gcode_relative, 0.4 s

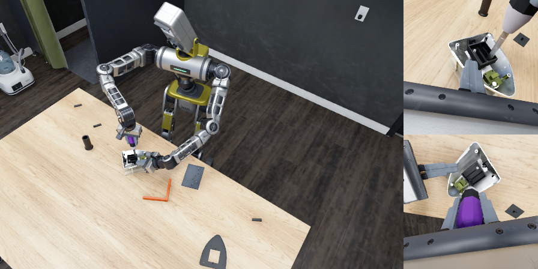R 511 -102 954, 0 2 -100, 18 -98 -2, 32. L 552 -55 848, 0 -87 -49, -100 0 -1, 0. Base. Camera 1345 524 2222, -62 -19 -76, -35 94 5

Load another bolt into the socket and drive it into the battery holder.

T1 G91 G1 X-0.1 Y-0.4 Z3.0 A0.0 B0.0 C0.0 S21.8
T2 G91 G1 X0.0 Y0.0 Z0.0 A0.0 B0.0 C0.0 S2.7
